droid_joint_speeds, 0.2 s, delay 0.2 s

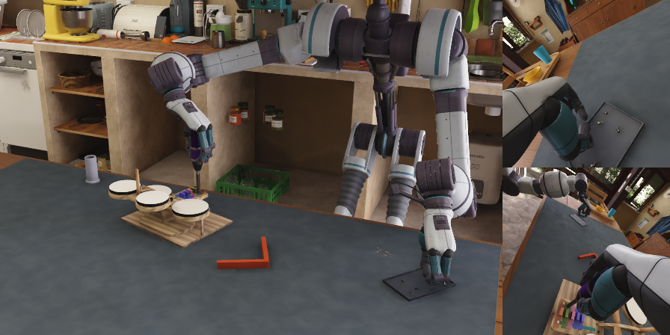R joints 64 69 -30 107 100 -73 -42, 640 -372 950, 0 1 -100, 39 92 1, 25, tips 21 35 153, 34 78 154, 9 81 154. L joints 45 13 0 107 -3 -89 28, 753 330 789, 4 -2 -100, -88 -47 -3, 0, tips 24 -45 133, 27 -72 135, 8 -54 93. Torso joints 423. Base. Camera 2017 472 1547, -84 -41 -37, -44 90 0

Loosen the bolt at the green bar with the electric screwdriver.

[0.02, -0.04, 0.00, -0.05, 0.06, -0.09, -0.16, 0.92, 0.000, 0.000, 0.000, 0.000, 0.000, 0.000, 0.000, 0.000, 0.000, 0.00, 0.00, 0.00, 0.00, 0.00, 0.00, 0.00, 1.00, 0.000, 0.000, 0.000, 0.000, 0.000, 0.000, 0.000, 0.000, 0.000, 0.000, 0.000, 0.000, 0.00]
